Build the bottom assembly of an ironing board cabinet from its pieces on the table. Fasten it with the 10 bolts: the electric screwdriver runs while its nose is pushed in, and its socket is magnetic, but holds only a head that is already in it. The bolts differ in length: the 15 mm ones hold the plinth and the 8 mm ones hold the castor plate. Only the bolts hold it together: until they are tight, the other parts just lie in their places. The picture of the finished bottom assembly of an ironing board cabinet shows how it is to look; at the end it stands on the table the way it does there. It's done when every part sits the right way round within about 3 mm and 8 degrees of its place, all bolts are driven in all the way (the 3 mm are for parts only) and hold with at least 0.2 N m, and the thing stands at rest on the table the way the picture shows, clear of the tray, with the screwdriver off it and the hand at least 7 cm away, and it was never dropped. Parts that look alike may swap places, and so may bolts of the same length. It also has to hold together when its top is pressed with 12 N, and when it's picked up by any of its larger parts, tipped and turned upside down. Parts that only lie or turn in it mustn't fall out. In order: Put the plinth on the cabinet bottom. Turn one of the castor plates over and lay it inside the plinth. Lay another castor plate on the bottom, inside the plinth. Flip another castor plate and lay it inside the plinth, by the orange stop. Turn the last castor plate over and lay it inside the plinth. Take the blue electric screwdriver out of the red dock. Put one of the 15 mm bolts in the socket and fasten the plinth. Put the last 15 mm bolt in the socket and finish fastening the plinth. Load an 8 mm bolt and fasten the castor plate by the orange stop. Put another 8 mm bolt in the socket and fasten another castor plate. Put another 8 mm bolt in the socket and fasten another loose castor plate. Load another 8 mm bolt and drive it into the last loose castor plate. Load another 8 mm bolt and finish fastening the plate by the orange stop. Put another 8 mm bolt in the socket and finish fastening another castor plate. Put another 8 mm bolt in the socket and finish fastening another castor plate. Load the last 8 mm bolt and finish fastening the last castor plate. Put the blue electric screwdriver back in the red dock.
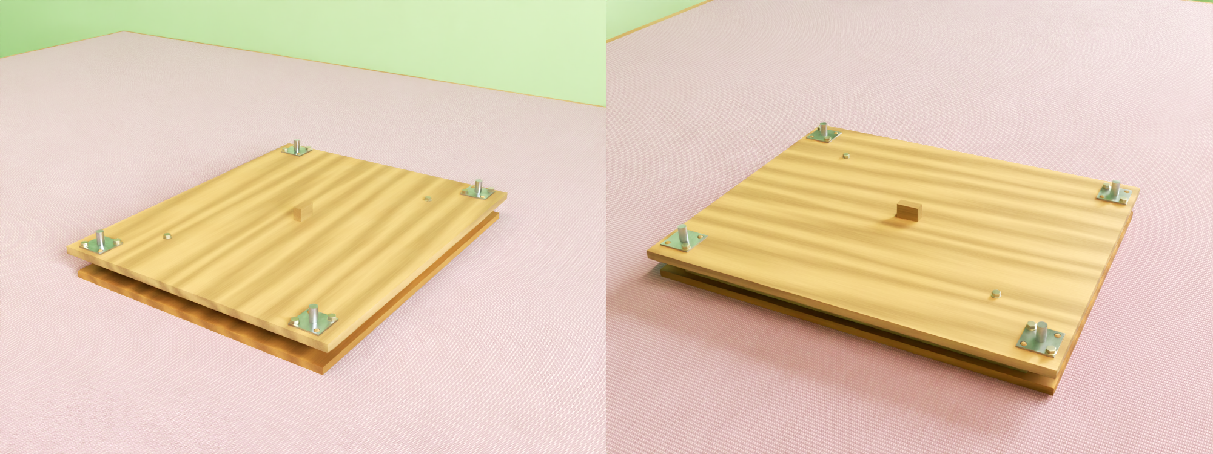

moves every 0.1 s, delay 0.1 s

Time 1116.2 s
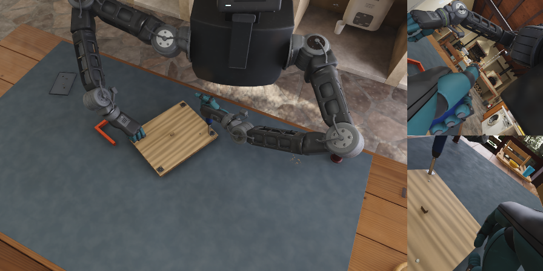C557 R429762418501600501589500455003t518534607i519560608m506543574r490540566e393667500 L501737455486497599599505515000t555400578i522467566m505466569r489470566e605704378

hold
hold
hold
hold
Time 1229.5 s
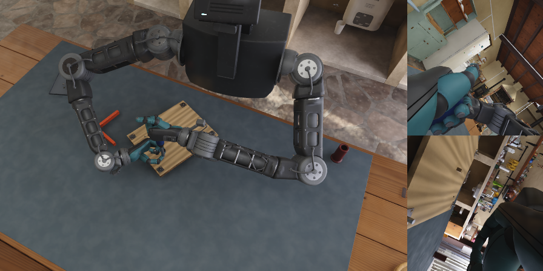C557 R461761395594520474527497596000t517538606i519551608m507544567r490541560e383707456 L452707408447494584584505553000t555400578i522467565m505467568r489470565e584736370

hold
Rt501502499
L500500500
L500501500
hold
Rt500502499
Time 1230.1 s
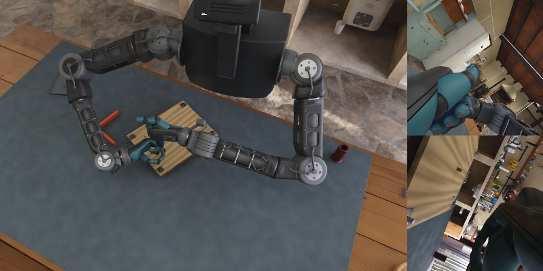C557 R461761395594520474527497596000t518538606i519551608m507544567r490541560e383707456 L452707408447494584584505553000t555400578i522467565m505467568r489470565e584736370

L500500499
hold
L500501499
hold
hold
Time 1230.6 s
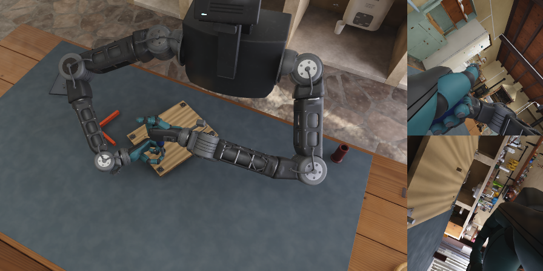C557 R461761395594520474527497596000t518538606i519551608m507544567r490541560e383707456 L452708408447494584584505553000t555400578i522467565m505467568r489470565e584737370

L500500499
hold
L500501500
hold
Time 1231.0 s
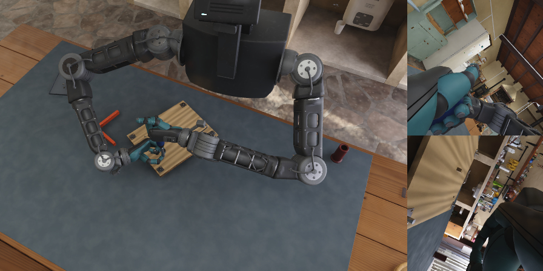C557 R461761395594520474527497596000t518538606i519551608m507544567r490541560e383707456 L452708408447493584584505554000t555400578i522467565m505467568r489470565e585737371

hold
L500500501
hold
L499500500
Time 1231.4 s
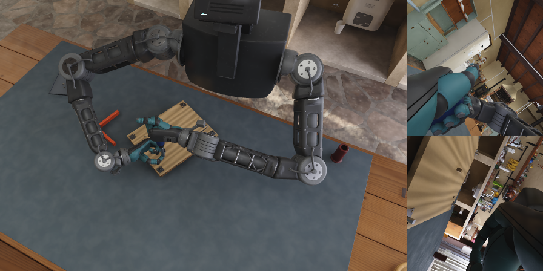C557 R461761395594520474527497596000t518538606i519551608m507544567r490541560e383707456 L452708408447494584584505554000t555400578i522467565m505467568r489470565e585737371

hold
hold
L499500499
hold
L500499499
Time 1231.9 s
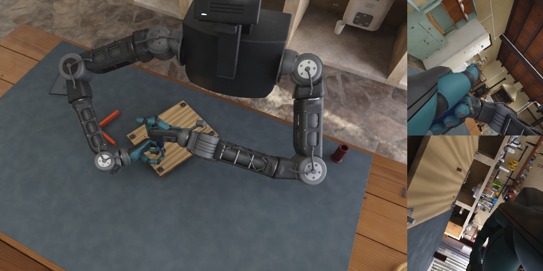C557 R461761395594520474527497596000t518538606i519551608m507544567r490541560e383707456 L451708408447494584584505553000t555400578i522467565m505467568r489470565e584737371

L501499499
L501500499
hold
L500500500
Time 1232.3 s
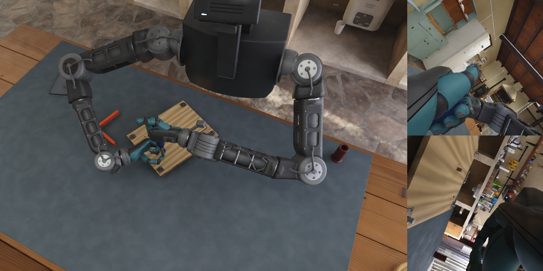C557 R461761395594520474527497596000t518538606i519551608m507544567r490541560e383707456 L452708408447494584584505554000t555400578i522467565m505467568r489470565e584737371

hold
L500500500
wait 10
Rt499502499
L500499500
L500498500
L500496500
L500494500
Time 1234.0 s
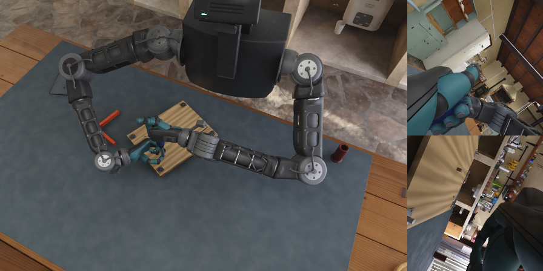C557 R461761395594520474527497596000t517538606i519551608m507544567r490541560e383707456 L452708408447494584584505554000t555400578i522467565m505467568r489470565e584737371

L500493500
L501493500
Rt501502499 L503495503
L506497508
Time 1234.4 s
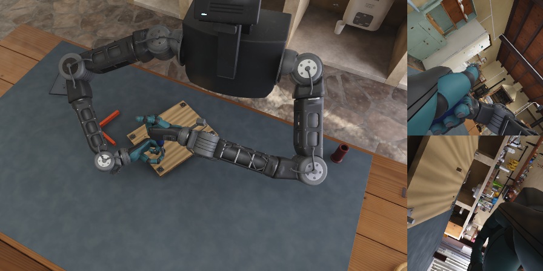C557 R461761395594520474527497596000t517539606i520550607m507544567r490541560e383707456 L452706408447494584584505554000t555400578i522467565m505467568r489470565e584735369

L508499510
L508500508
L505499505
hold
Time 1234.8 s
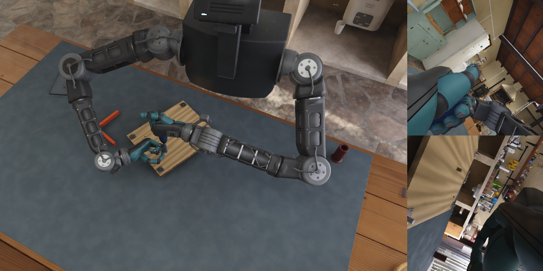C557 R461761395594520474527497596000t517539605i520550607m507544567r490541560e383707456 L455705411447494584584505554000t555400578i522467565m505467568r489470565e587734368

hold
hold
L500500500
hold
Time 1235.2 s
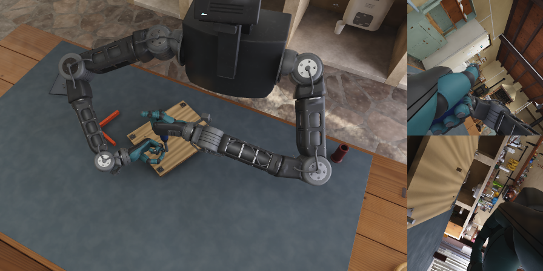C557 R461761395594520474527497596000t517539605i520550607m507544567r490541560e383707456 L455705412447494584584505554000t555400578i522467565m505467568r489470565e587734369

hold
hold
hold
hold
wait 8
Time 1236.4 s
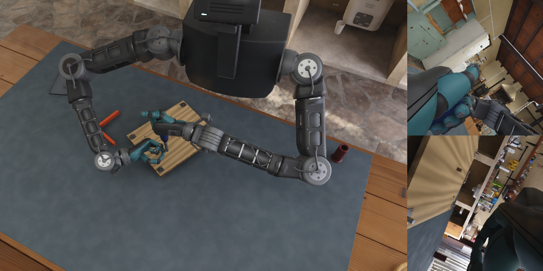C557 R461761395594520474527497596000t517539605i520550607m507544567r490541560e383707456 L455705412447494584584505554000t555400578i522467565m505467568r489470565e587734369

hold
hold
hold
hold
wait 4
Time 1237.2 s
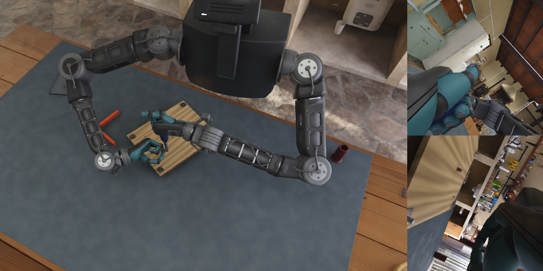C557 R461761395594520474527497596000t517539605i520550607m507544567r490541560e383707456 L455705412447494584584505554000t555400578i522467565m505467568r489470565e587734369

hold
hold
hold
hold
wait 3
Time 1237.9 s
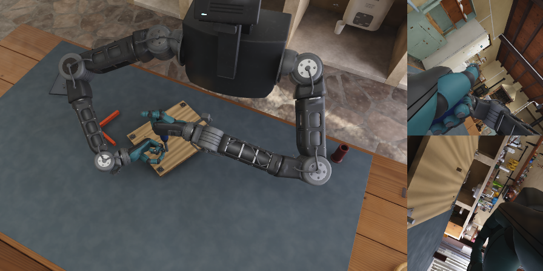C557 R461761395594520474527497596000t517539605i520550607m507544567r490541560e383707456 L455705412447494584584505554000t555400578i522467565m505467568r489470565e587734369

hold
hold
hold
hold
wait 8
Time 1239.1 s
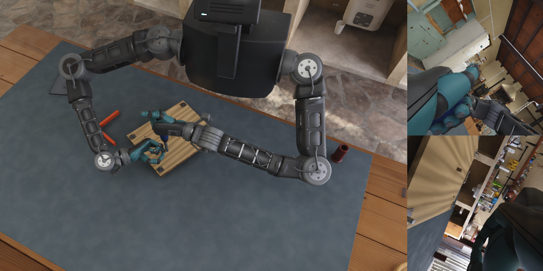C557 R461761395594520474527497596000t517539605i520550607m507544567r490541560e383707456 L455705412447494584584505554000t555400578i522467565m505467568r489470565e587734369

hold
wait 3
B497501496
B488502484
B474504466
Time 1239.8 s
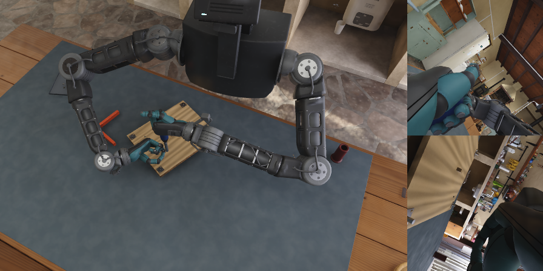C557 R461761395594520474528497596000t517539605i520550607m507544567r490541560e383707456 L455705412447494585584505553000t555400578i522467565m505467568r489470565e587734369

B462507449
B452507437
B447505432
B447502432
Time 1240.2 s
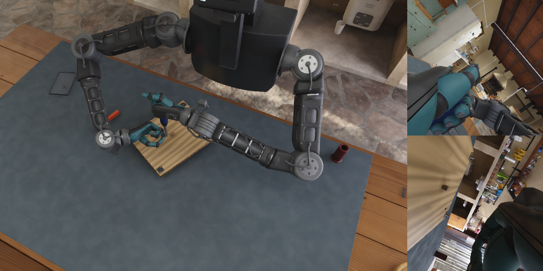C557 R459761417590520462540497592000t517539605i520550607m507544567r490541560e389707487 L456705435459494591591505542000t555400578i522467565m505467568r489470565e580734374

B452500437
B461498447
B473497463
B486498481
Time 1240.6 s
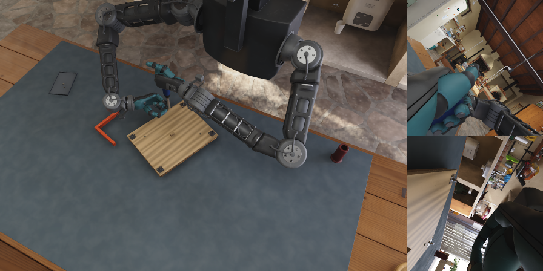C557 R459761450582520446556496583000t517539605i520550607m507544567r490541560e403707531 L459705468476493597597505525000t555400578i522467565m505467568r489470565e570734385

hold
hold
hold
hold
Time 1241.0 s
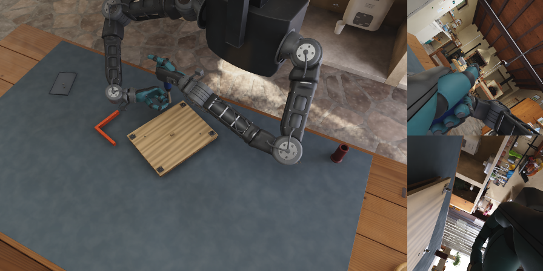C557 R459761454580520443559497581000t517539605i520550607m507544567r490541560e406707539 L459705473479494598598505521000t555400578i522467565m505467568r489470565e568734387

hold
hold
hold
hold
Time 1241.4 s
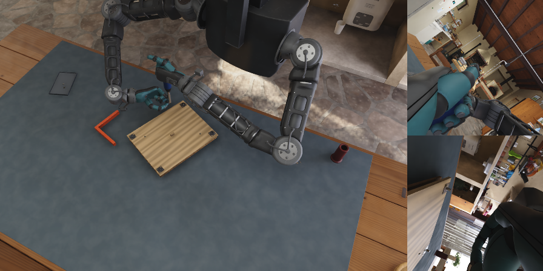C557 R459761455580520443558497581000t517539605i520550607m507544567r490541560e406707538 L459705473479494598598505521000t555400578i522467565m505467568r489470565e568734387

hold
hold
hold
hold
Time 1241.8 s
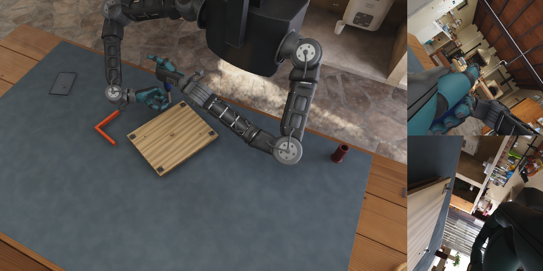C557 R459761455580520443558497581000t517539605i520550607m507544567r490541560e406707539 L459705473479494598598505521000t555400578i522467565m505467568r489470565e568734387

hold
hold
hold
hold
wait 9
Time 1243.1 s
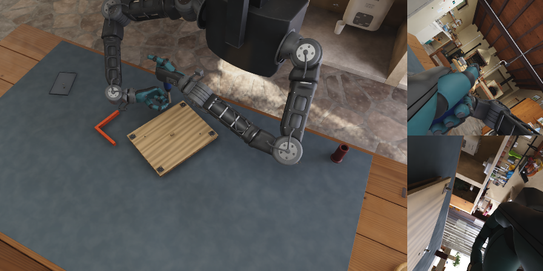C557 R459761455580520443558497581000t517539605i520550607m507544567r490541560e406707539 L459705473479494598598505521000t555400578i522467565m505467568r489470565e568734387

hold
hold
hold
hold
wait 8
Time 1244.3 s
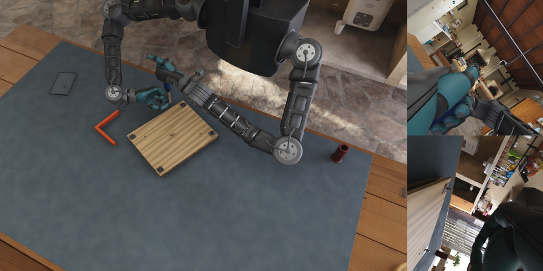C557 R459761455580520443558497581000t517539605i520550607m507544567r490541560e406707539 L459705473479494598598505521000t555400578i522467565m505467568r489470565e568734387

hold
hold
hold
hold
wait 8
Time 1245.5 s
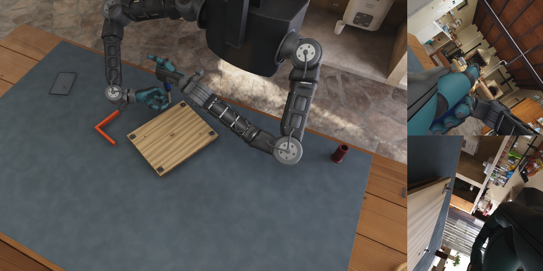C557 R459761455580520443558497581000t517539605i520550607m507544567r490541560e406707539 L459705473479494598598505521000t555400578i522467565m505467568r489470565e568734387

hold
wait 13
R498500503502502500500 L501502503
R493501510507506499500 L503509510500501500500
R486502520512511498500 L506518519501502499500
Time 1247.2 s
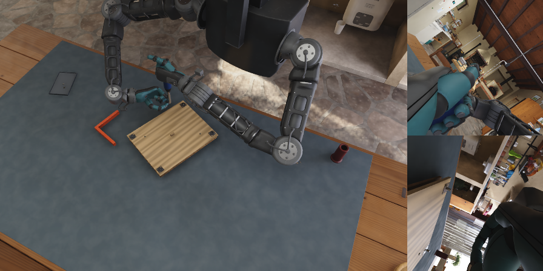C557 R459761455579521443559496580000t517539605i520550607m507544567r490541560e406706539 L459706473479494598598506522000t555400578i522467565m505467568r489470565e568734387

R480503529518516496500t501501500i500502500m500500502r500500502 L511527527501502499500
R476503535521519495500t500499501i499505501r500499505 L519530532501502499500
R476504537523521494500t500498501i499507501m500500502r500499505 L527530532500502500500
R477503536523521494500t500497501m500500502r500499504 L530528528499502500500
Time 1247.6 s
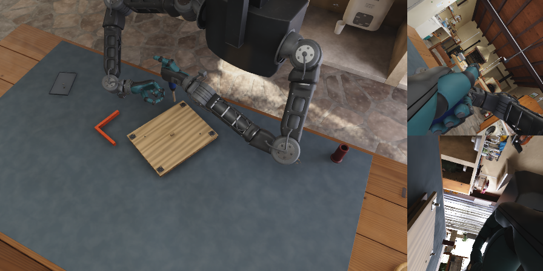C557 R451762465567532433574476563000t518539606i519552607m507544569r490541562e409701552 L464715483481492598598504519000t555400578i522467565m505467568r489470565e571742393

R477502534522522494500m500500502 L525525521498502501500
R476501533521522494500t500498500i500502500m500500502 L517522514497502501500
R476501533521522493500m500500502 L507517506
R477500533521523493500i500502500m499500502 L501513501
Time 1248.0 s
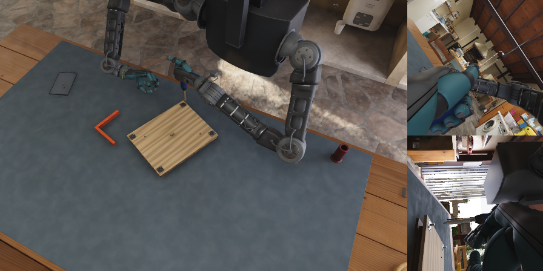C557 R441764480549549428585454526000t518537606i519557608m507544571r490540566e415690568 L475726492484493598598506517000t555400578i522467565m505467568r489470565e578747397

R478500533521523493500t500499500m499500502 L499507499
R478500534521523493500t500498500m500500502e523476525
R478500534521523493500 Le501501501
R478499534520524493500i499501500 L500500500
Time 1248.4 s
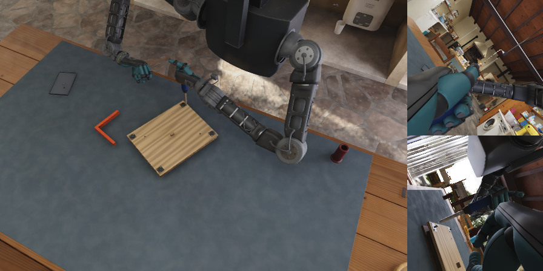C557 R431765494532567433581444482001t517535606i519559608m506544574r490540566e424680579 L475730493484494599599506516000t555400578i522467565m505467568r489470565e577744394

R478500534520524493500
R478499535519524494500i500501500
R479498535519525494500
R480498536519526494500
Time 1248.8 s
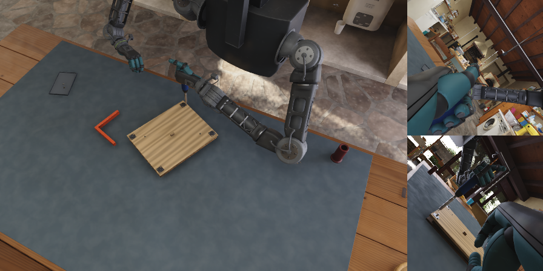C557 R421765509518582446562448441003t517534606i518560608m506544574r490540566e434670586 L475730493484494599599506516000t555400578i522467565m505467568r489470565e577745395

R480498537518526495500
R479497537518525496500
R478496535518526496500
R478496534517527497500
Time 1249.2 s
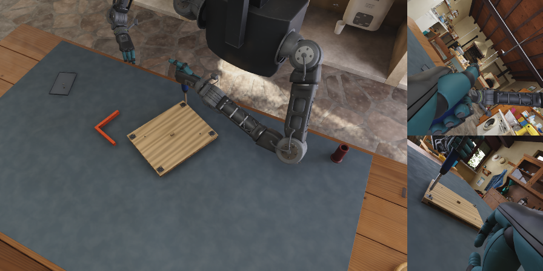C557 R412765525508593465530464412003t517534606i518560608m506544574r490540566e444658588 L475730493484494599599506516000t555400578i522467565m505467568r489470565e577745394

R478496535516527498500
R479495536515527499500
R481495534514525500500
R485495529512521501500
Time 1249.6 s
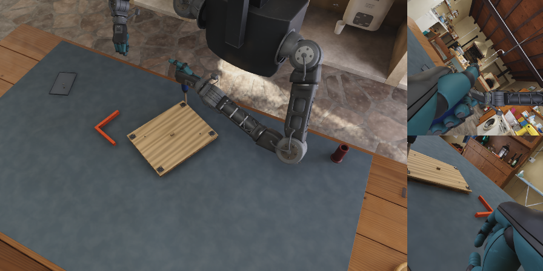C557 R403763540503599486491486401003t517534606i518560608m506544574r490540566e450647586 L475730493484494599599506516000t555400578i522467565m505467568r489470565e577745394

R490497521509515501500
R494498512505509500500
R497499505502504500500
hold
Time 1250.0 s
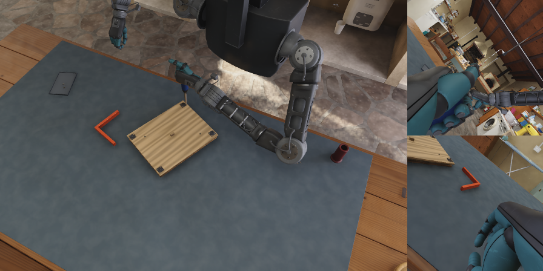C557 R398762550501600499469499405003t517534606i518560608m506544574r490540566e453641583 L475730493484494599599506516000t555400578i522467565m505467568r489470565e577745395

R500500500
hold
hold
hold
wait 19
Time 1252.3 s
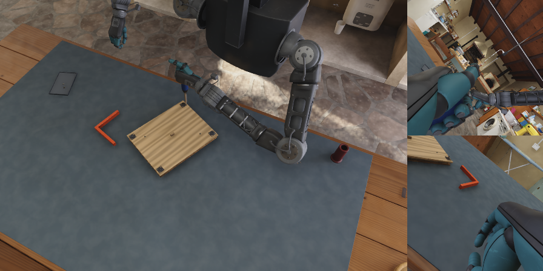C557 R398762550501600499468499405003t517534606i518560608m506544574r490540566e453641583 L475730493484494599599506516000t555400578i522467565m505467568r489470565e577745395

hold
hold
hold
hold
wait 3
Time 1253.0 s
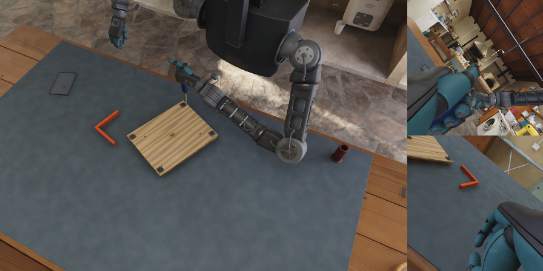C557 R398762550501600499468499405003t517534606i518560608m506544574r490540566e453641583 L475730493484494599599506516000t555400578i522467565m505467568r489470565e577745395

hold
hold
hold
hold
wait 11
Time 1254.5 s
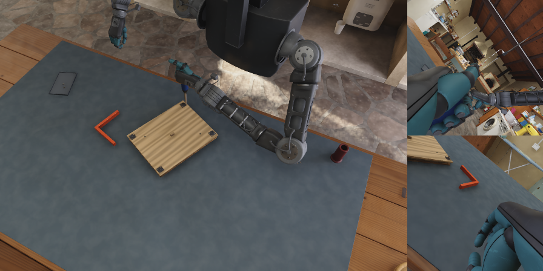C557 R398762550501600499468499405003t517534606i518560608m506544574r490540566e453641583 L475730493484494599599506516000t555400578i522467565m505467568r489470565e577745395

hold
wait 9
L500501500
L499504500
L498506499
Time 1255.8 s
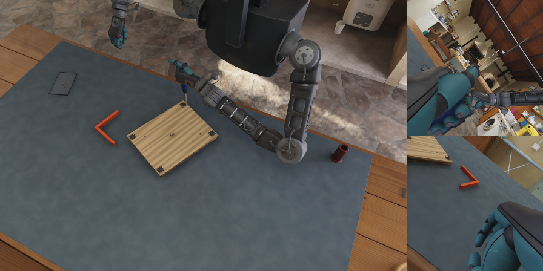C557 R398762550501600499468499405003t517534606i518560608m506544574r490540566e453641583 L475730493484494599599506516000t555400578i522467565m505467568r489470565e577745394

L499506499
L499504499
hold
hold
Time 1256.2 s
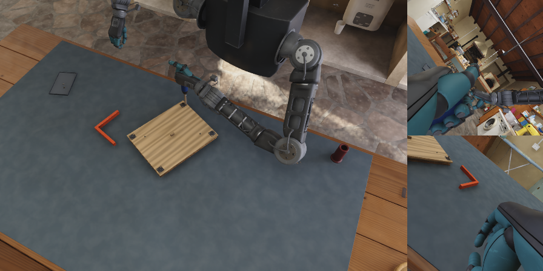C557 R398762550501600499468499405003t517534606i518560608m506544574r490540566e453641583 L475732493484494599599506516000t555400578i522467565m505467568r489470565e575742392

L500500500
hold
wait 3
L500501499
hold
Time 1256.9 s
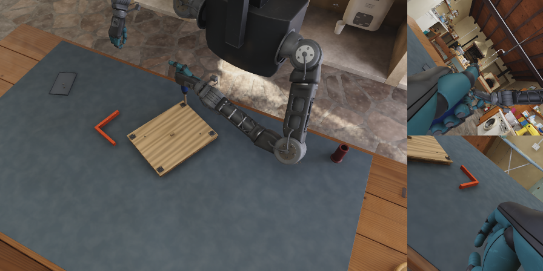C557 R398762550501600499468499405003t517534606i518560608m506544574r490540566e453641583 L475732493484494599599506516000t555400578i522467565m505467568r489470565e575742392

hold
L500501500
hold
L499501500
